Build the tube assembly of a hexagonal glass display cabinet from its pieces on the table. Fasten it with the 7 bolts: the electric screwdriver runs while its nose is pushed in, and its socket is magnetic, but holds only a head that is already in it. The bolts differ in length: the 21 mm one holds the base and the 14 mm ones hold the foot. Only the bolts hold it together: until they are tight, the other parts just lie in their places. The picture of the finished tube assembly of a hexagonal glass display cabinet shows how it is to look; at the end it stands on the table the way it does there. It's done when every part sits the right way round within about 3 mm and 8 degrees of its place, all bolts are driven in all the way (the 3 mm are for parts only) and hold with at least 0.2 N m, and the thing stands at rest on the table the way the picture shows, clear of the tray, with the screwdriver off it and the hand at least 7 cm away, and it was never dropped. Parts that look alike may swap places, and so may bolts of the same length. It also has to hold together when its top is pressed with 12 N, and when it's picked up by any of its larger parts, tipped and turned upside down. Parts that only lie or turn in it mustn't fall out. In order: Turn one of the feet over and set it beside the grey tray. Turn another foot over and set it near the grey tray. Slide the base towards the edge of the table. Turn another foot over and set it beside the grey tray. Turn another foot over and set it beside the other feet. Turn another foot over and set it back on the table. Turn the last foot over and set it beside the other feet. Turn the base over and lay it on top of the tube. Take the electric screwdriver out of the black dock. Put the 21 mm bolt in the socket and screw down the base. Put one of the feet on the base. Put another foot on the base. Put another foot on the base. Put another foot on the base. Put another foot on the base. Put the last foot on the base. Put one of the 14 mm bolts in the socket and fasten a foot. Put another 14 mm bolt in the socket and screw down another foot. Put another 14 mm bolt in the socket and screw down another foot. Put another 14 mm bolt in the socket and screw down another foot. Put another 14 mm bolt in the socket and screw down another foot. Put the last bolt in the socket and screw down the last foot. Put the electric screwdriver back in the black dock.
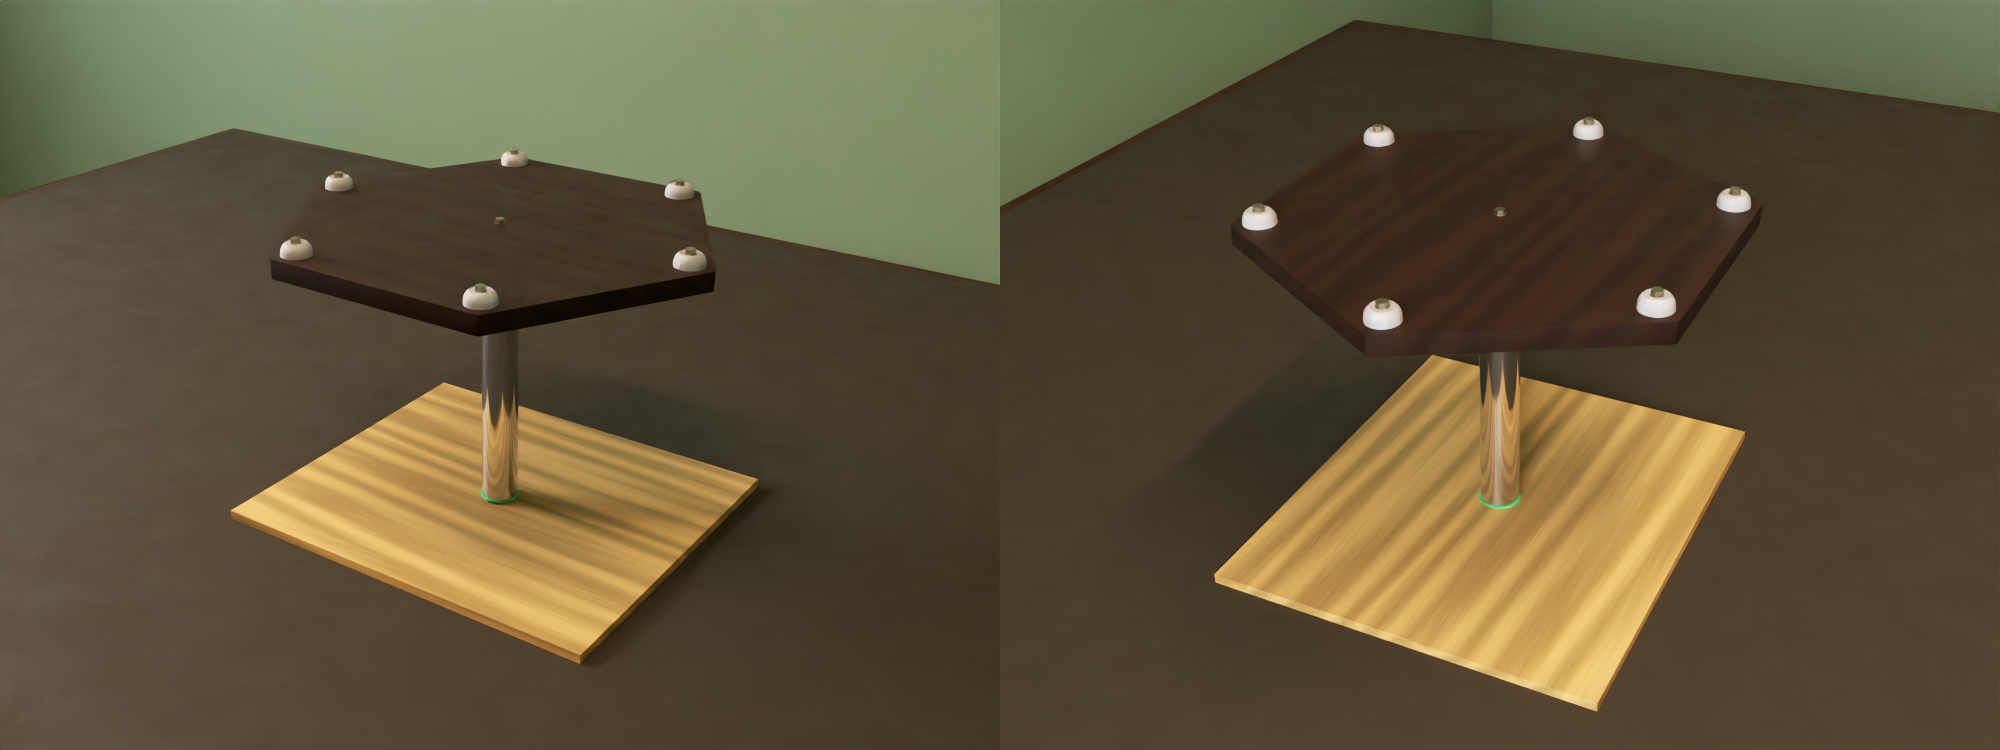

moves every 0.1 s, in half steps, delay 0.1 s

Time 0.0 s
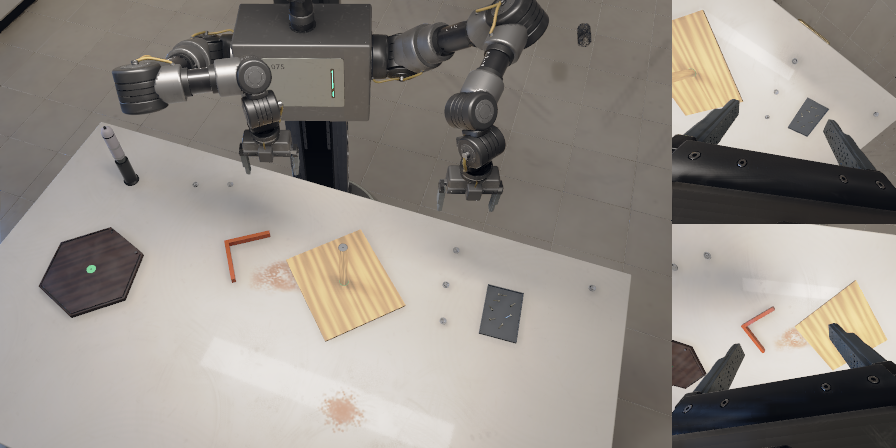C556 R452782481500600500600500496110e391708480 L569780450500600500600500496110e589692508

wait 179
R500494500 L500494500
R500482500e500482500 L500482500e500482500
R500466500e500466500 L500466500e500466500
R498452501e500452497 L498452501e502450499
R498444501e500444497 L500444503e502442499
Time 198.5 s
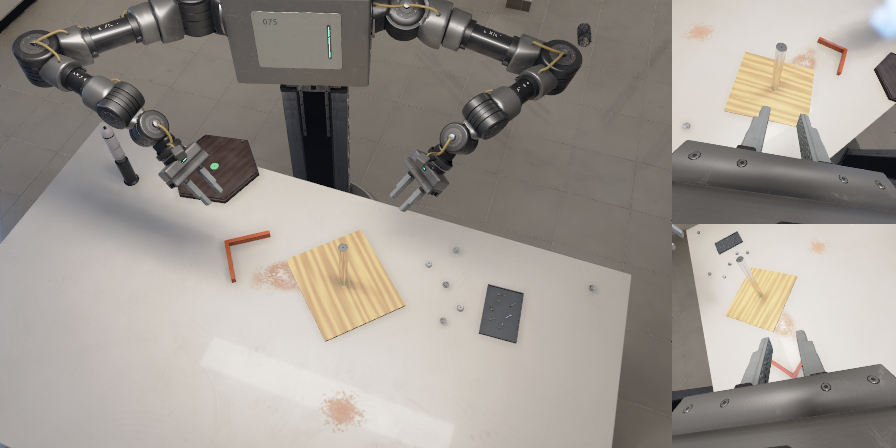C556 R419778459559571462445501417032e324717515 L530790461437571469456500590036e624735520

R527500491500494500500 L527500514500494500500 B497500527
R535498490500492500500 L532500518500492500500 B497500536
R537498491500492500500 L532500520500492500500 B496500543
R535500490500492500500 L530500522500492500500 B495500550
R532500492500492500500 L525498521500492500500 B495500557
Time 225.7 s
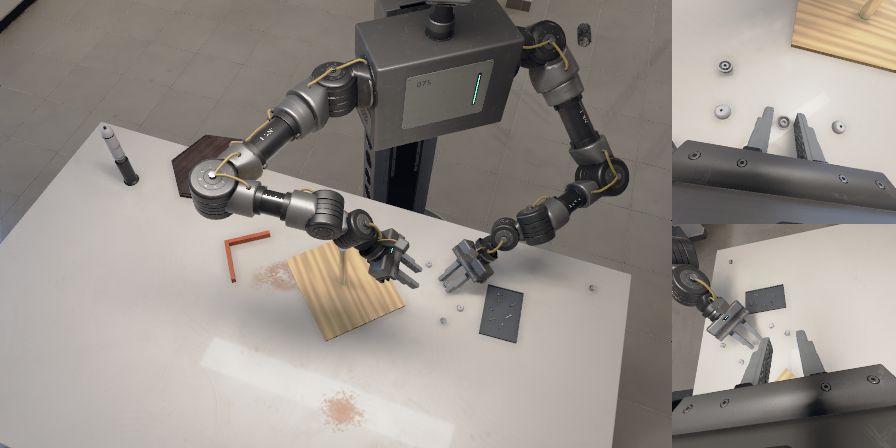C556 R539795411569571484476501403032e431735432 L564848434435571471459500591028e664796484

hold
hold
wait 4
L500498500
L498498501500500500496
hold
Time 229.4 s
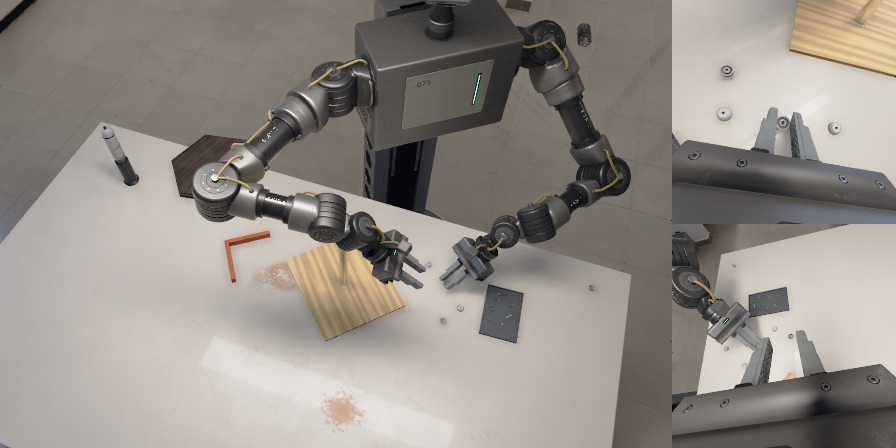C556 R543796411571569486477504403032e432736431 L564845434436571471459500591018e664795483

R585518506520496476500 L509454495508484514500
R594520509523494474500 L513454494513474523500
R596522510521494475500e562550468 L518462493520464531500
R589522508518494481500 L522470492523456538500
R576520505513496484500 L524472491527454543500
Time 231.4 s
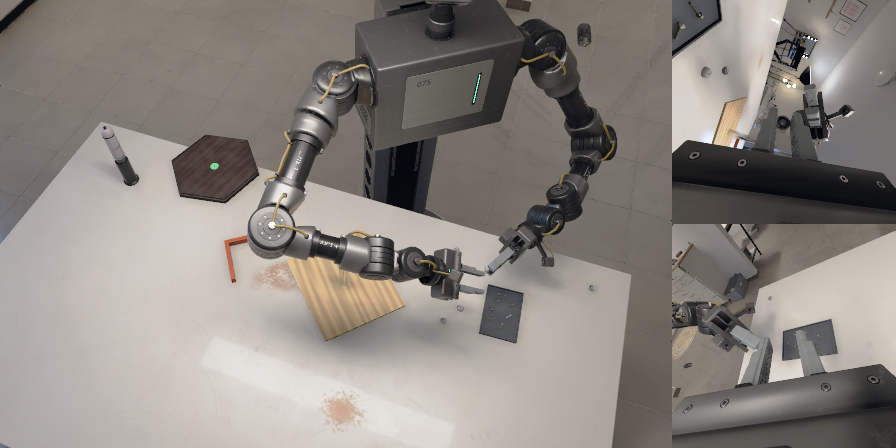C556 R579806413586550505487531406032e458755418 L587815427425503434512402482018e674810525

L518472493524494552500
L508472494520496543500
L493474495511498530500
L485478497507500518500
L483484498
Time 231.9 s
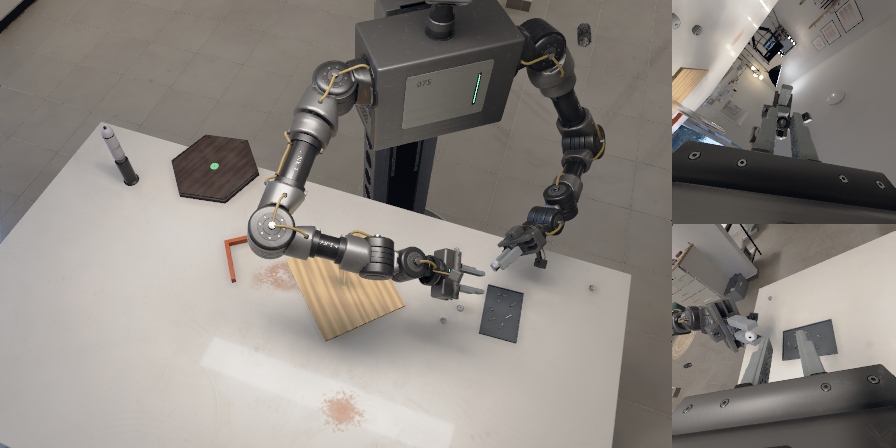C556 R579806413586550505487531406032e458755418 L589808425429488430547418467018e669814530

L486490499
hold
hold
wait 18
R499498506
R502496512
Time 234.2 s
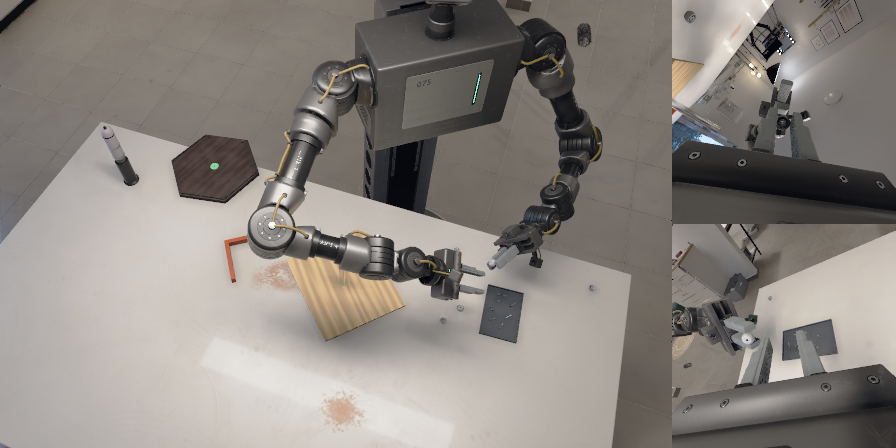C556 R579806413586550505487531406032e458755418 L587806425429487430548419466018e667815529

R502492519
R504490527
R505488535
R507486543
R504486540
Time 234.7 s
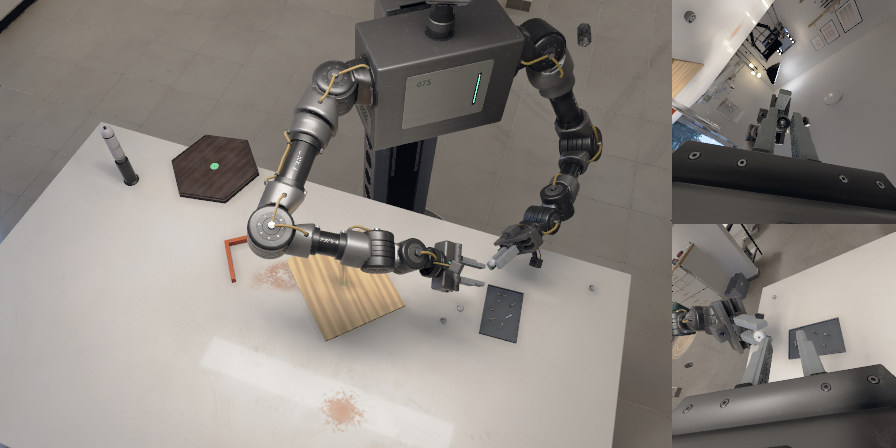C556 R579804419586550505487531406032e458755418 L587806425429487430548419466018e667815529

R504486533
R503490523
R503494516e505494496
R502498509
hold
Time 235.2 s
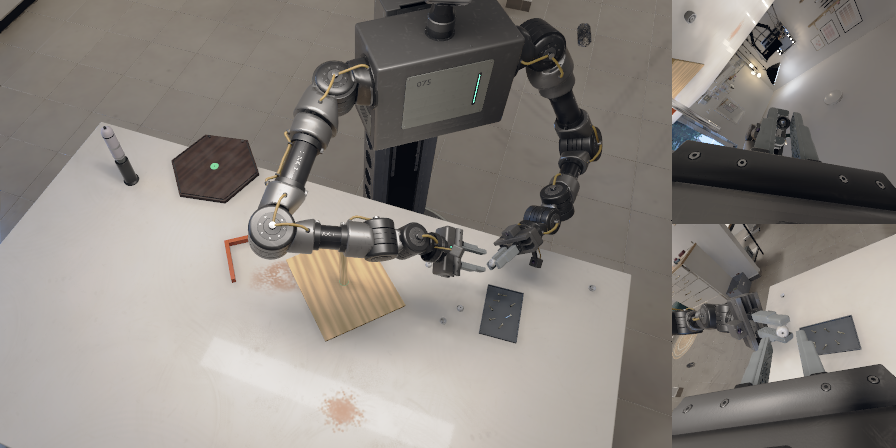C556 R580802426586550505487531406032e459755418 L587806425429487430548419466018e667815529

hold
hold
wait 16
R503502500
R508504501
R517510502
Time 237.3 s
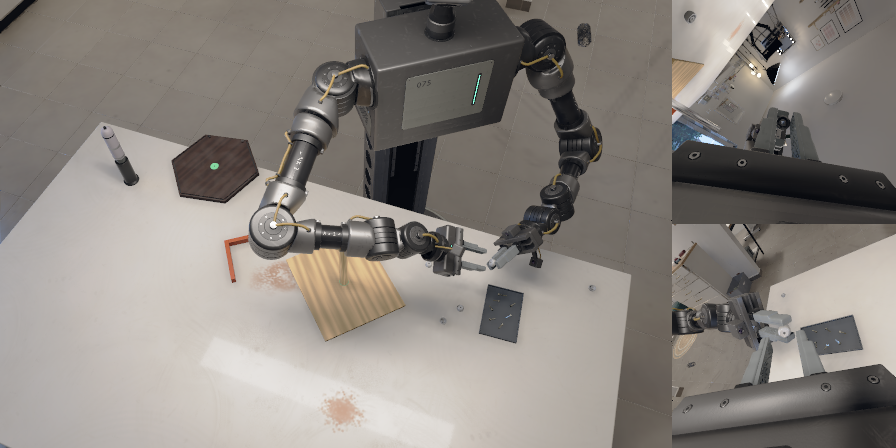C556 R581802427586550505487531406032e459755418 L587806425429487430548419466018e667815529

R525514503
R527514501
R523512500500500500497
R517510499
R508506501 L498498501
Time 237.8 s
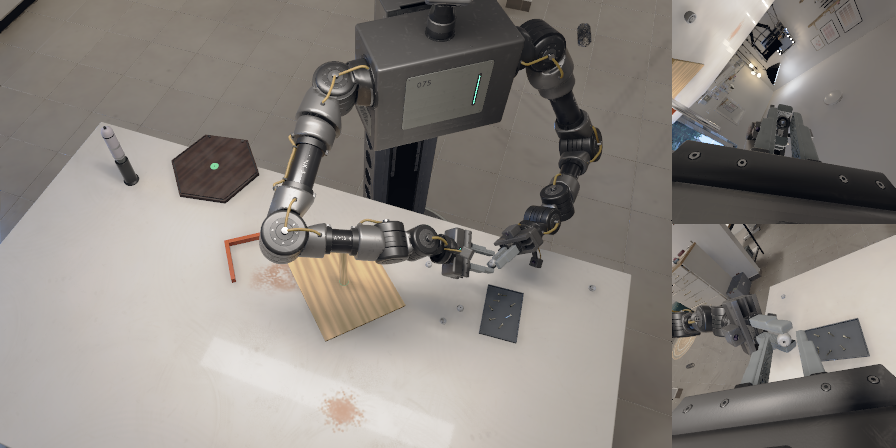C556 R586805427586550505487531406032e465758416 L587806425429487430548419466018e667815529

R503504500500500500497
hold
R500500500500500500497
hold
R500500500500500500497
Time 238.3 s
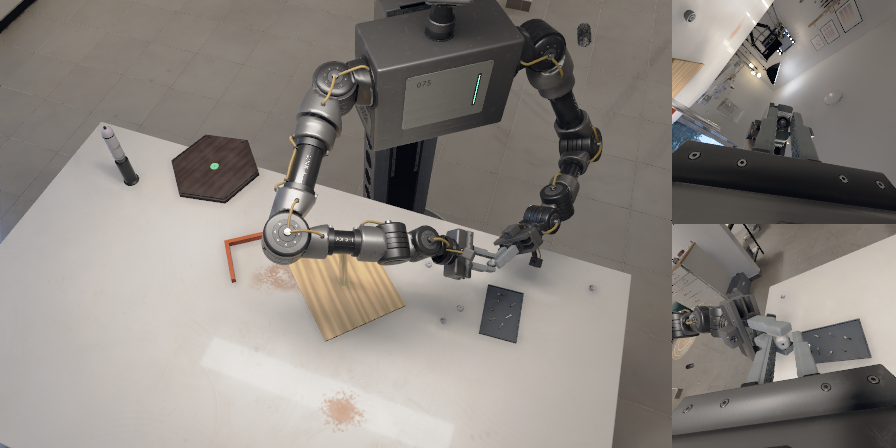C556 R587806427586550505487531406023e466759416 L587806425429487430548419466018e667815529

hold
R500500500500500500497 L500500500
hold
R500500500500500500497
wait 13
L500500500500500500515
L500500500500500500514
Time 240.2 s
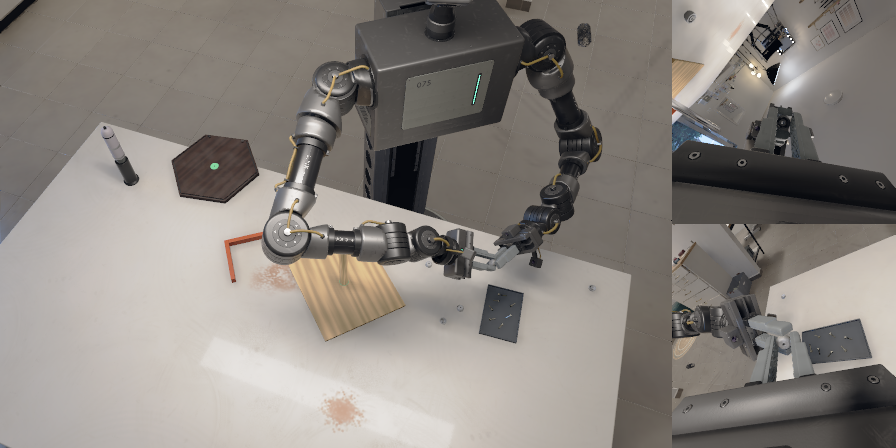C556 R587806427586550505487531406018e466759416 L587806425429487430548419466018e667815529

hold
hold
hold
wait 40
R492496499 L505502503
R483492498498500501500 L515506509500500500504
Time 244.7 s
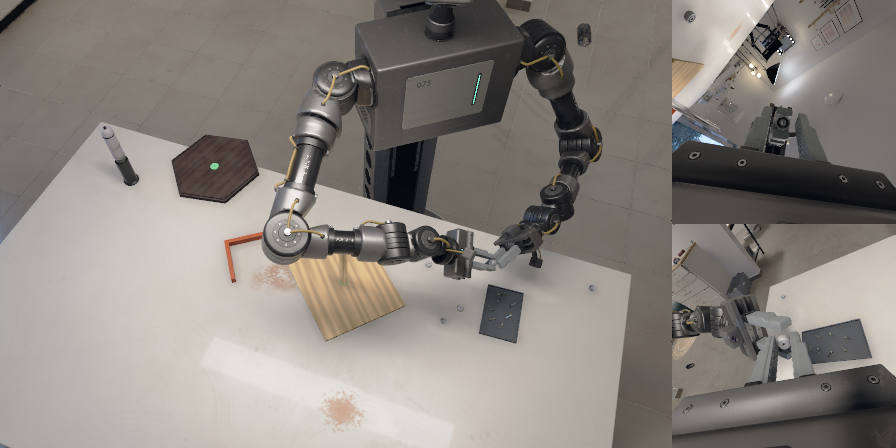C556 R587806427586550505487531406018e466759416 L587806425429487430548419466032e667815529

R472498491498500510500 L529512517499500498500
R466508484495498519500 L540516524498500494500
R466530471494496533500 L536516520494502487500
R468552457489494547500e550434475 L525514508488502476500
R473568447490492557500 L502510493480506462500
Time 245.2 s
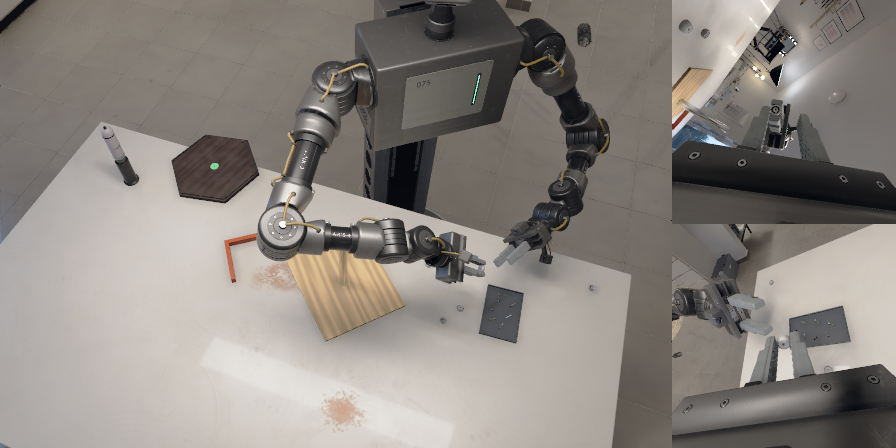C556 R580809423577564504484525405018e464752415 L594809429428490431543415468036e672812534

R474574446491490562500 L481508482475508450500
R476580445490488564500 L470506478472510446500
R473582442488488568500 L465504482470514444500
R473580445489488566500 L467506488470516447500
R475572450492490560500 L471510493470518447500
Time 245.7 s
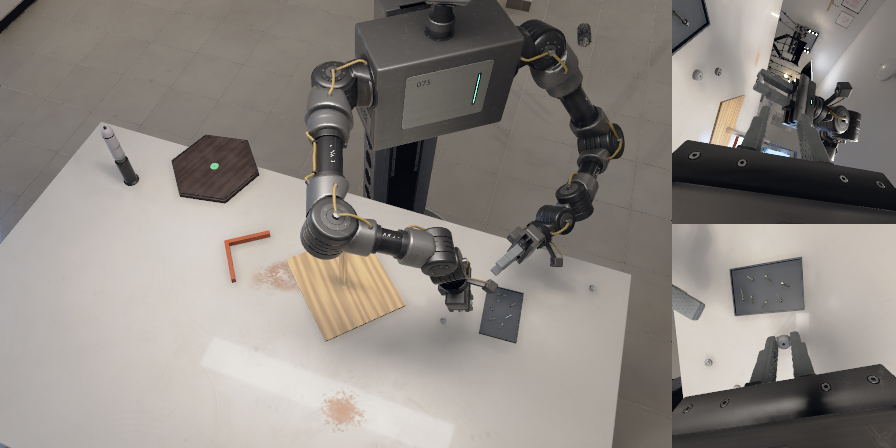C556 R573828408533594503485508402018e490739410 L589811425422507438500401489036e677807523

R479568461495492548500 L469514500470520447500
R483564470496492537500 L468514505467524447500
R488558482496494524500 L470518511467526450500
R495546491 L476520514467526452500
R499534498498500504500 L476524522468530454500
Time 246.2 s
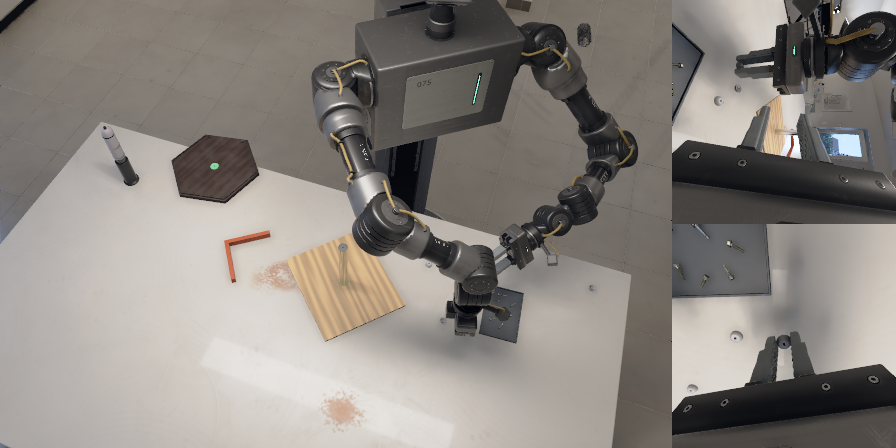C556 R569844400501600501490501401018e517742413 L582815426418527449458412521036e679800510

R500522500 L475526530467534452500
R501514502 L478530536466536455500
L480532539468536457500
L482534545469538461500
R498498501 L486536550470540463500
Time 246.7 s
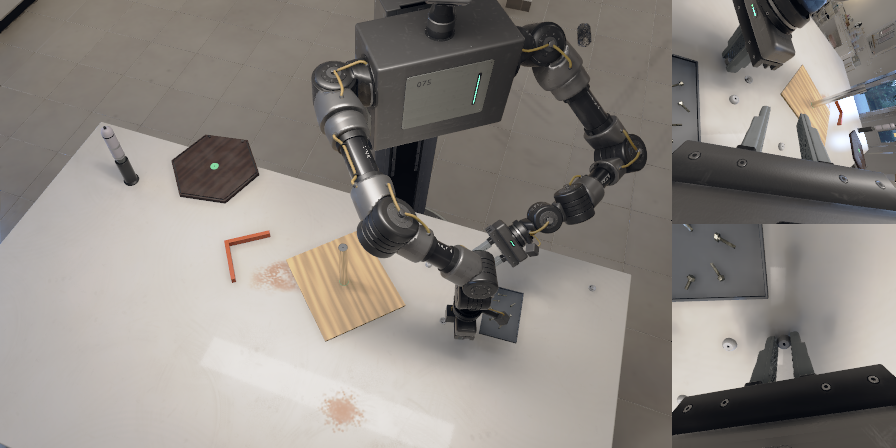C556 R569848400500600500490500401018e520746414 L576822434419546462441444558036e680795501

L490542557470542463500
L492546563468546464500
L493548570470548465500
L494550572472548469500
R500500500 L495548571473546473500
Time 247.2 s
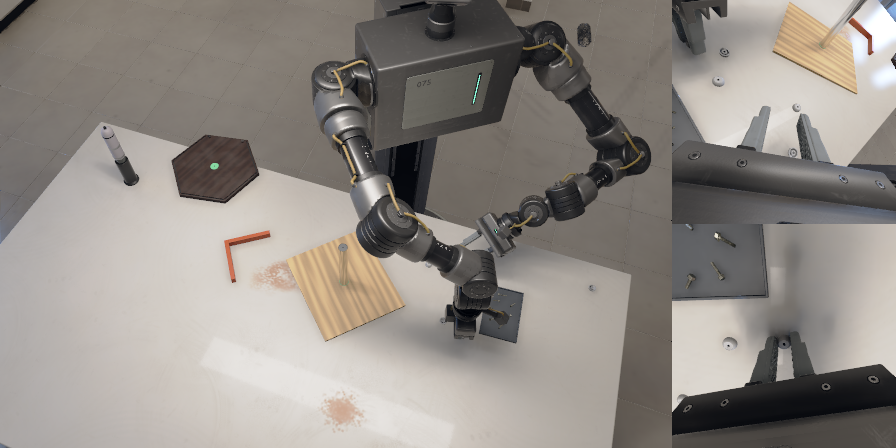C556 R569848400500600500490500401018e519746414 L574833449424562478458481589036e680792497

L497544567477542478500
L500532554483532483500
L499520537491520489500
L499512518495510494500
hold
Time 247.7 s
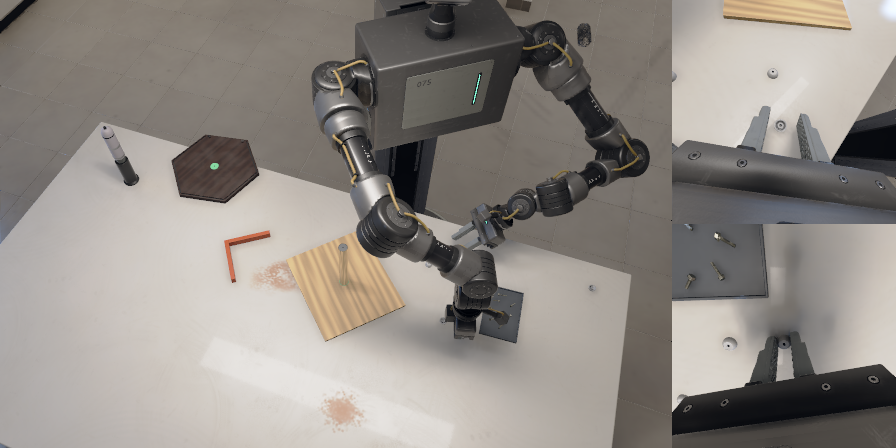C556 R569848400500600500490500401018e519746414 L574842462430571488483500599036e679793497

hold
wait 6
R500502500
R499506498
R500508500
R498508501
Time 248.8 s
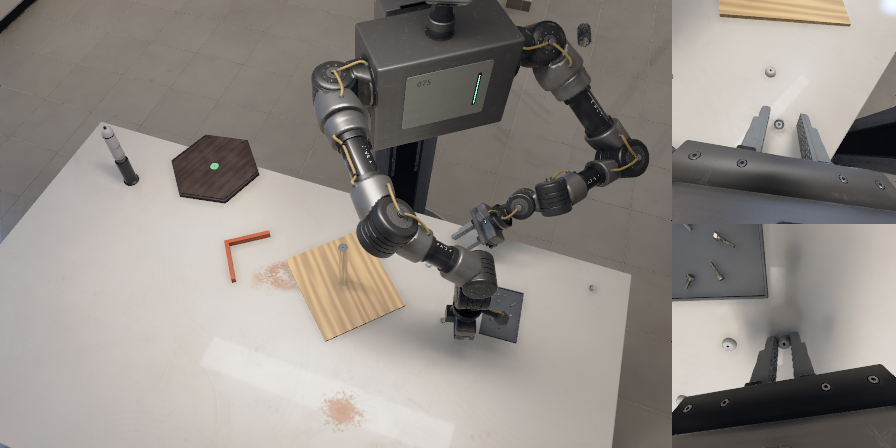C556 R569849400500600500490500401018e519746414 L574842463430571488484501599036e679793497

R498506501
R498506501
R498506501
R501508502
R500500500
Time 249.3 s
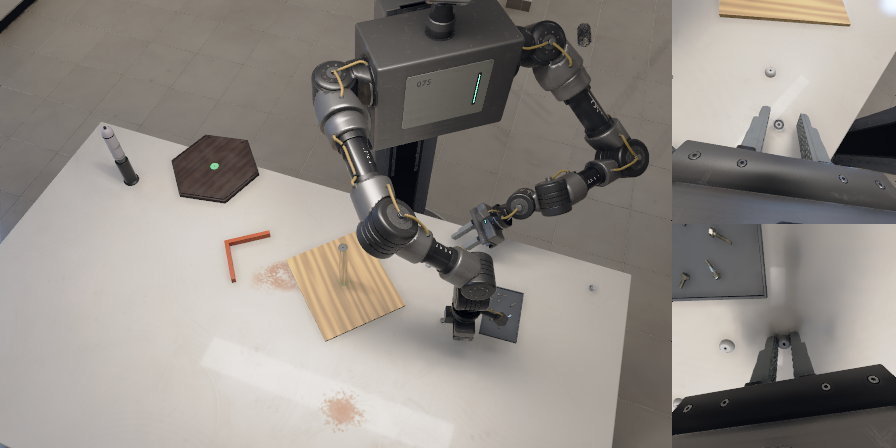C556 R569850400500600500490500401018e520747414 L574842463430571488484501599036e679793497

hold
R500500500
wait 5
R501498502500500500512
hold
hold
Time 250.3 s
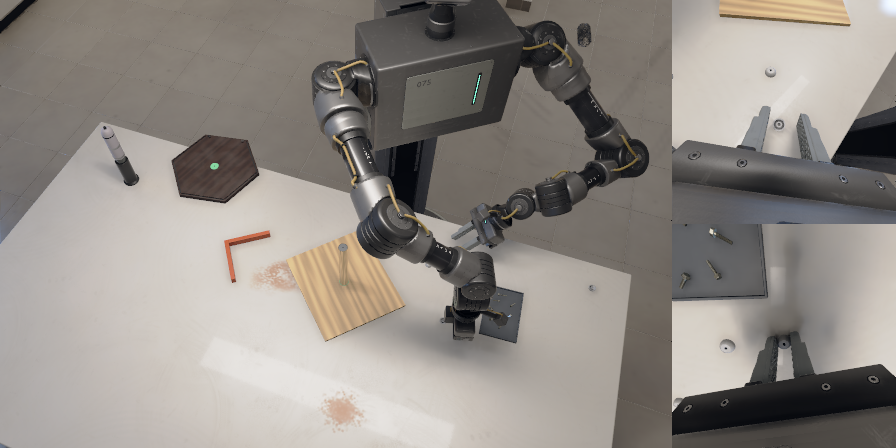C556 R569850401500600500490500401018e520747414 L574842463430571488484501599036e679793497

hold
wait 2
R499494498
R499482498
R498468501
R498454501
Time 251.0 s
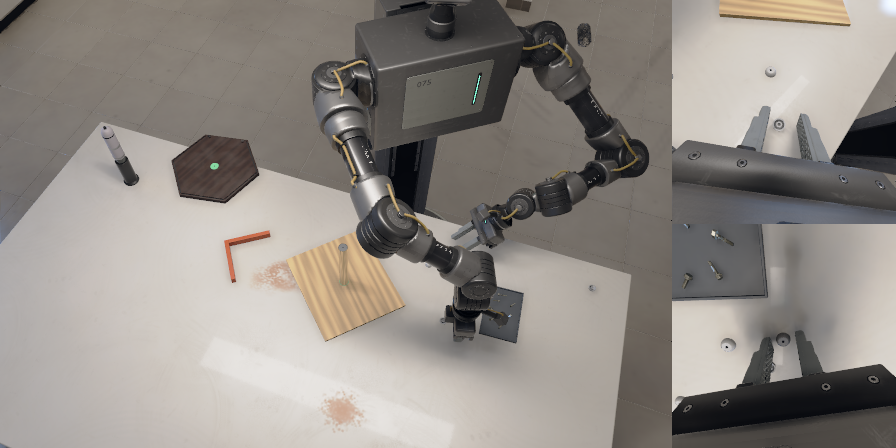C556 R569848400500600500490500401030e519746414 L574842463430571488484501599036e679793497

R499458498
R500476500
hold
hold
hold
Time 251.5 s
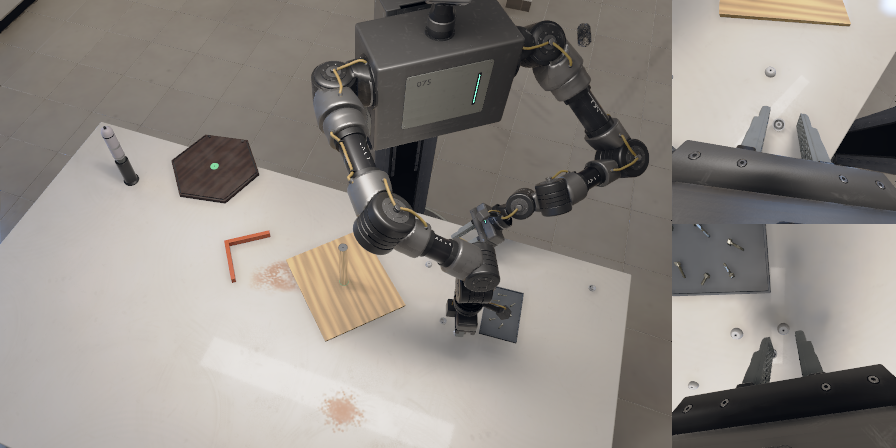C556 R569841400500600500490500401030e518741413 L574842463430571488484501599036e679793497

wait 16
L500502500500500500496
L500506497
L500510497
L500512497500500500505
L499512498500500500506
